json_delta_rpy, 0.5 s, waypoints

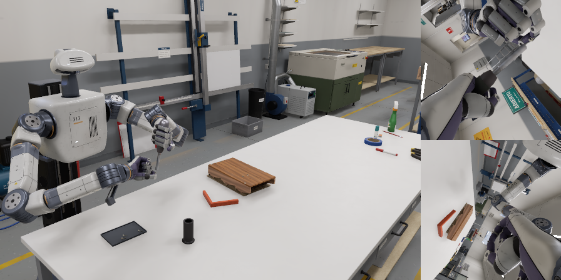R 563 -36 234, 59 77 -25, -79 61 0, 0, tips 18 41 106, 19 54 107, 6 44 66, -10 42 59, -21 40 53. L 638 -17 363, 98 -2 -19, 2 100 4, 0, tips 35 -64 103, 20 -39 66, 5 -37 67, -9 -31 64, -21 -30 63. Base. Camera 1391 -1005 815, -50 80 -33, 85 53 3

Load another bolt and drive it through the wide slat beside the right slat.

{"right": {"position": {"x": 0.1, "y": 1.4, "z": -0.4}, "thumb": {"thumb_x": -0.2, "thumb_y": 2.8, "thumb_z": -1.5}, "index": {"index_x": 0.3, "index_y": -2.2, "index_z": -1.3}, "middle": {"middle_x": 0.0, "middle_y": 0.0, "middle_z": 0.2}, "ring": {"ring_x": -0.2, "ring_y": -0.1, "ring_z": -0.9}, "little": {"little_x": 0.4, "little_y": 0.0, "little_z": 0.2}}, "left": {"position": {"x": -0.1, "y": 0.6, "z": -0.9}, "rotation": {"roll": 0.0, "pitch": 0.3, "yaw": 0.0}, "thumb": {"thumb_x": -0.1, "thumb_y": -1.5, "thumb_z": -0.5}, "index": {"index_x": 0.9, "index_y": -6.0, "index_z": -8.1}, "middle": {"middle_x": -0.8, "middle_y": -7.9, "middle_z": -6.1}, "ring": {"ring_x": -1.7, "ring_y": -10.5, "ring_z": -8.5}, "little": {"little_x": -0.7, "little_y": -10.9, "little_z": -15.3}}, "base": {"forward": 0.0, "left": 0.1, "turn_left": 0.0}}
